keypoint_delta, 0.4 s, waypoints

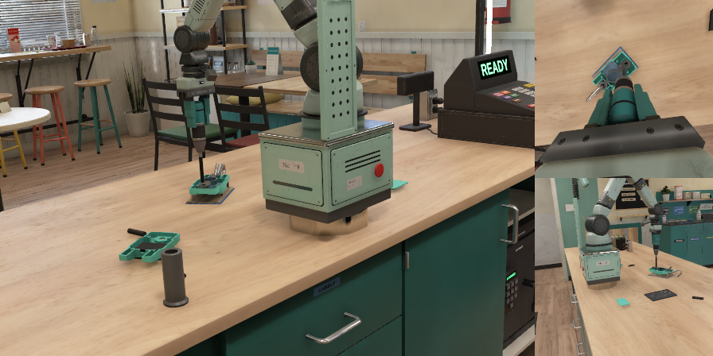R -204 328 1870, 0 100 0, -70 0 -72, 37. Camera 552, -1 26 97, 100 5 0

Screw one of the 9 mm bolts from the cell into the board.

R500500502474500474525500526
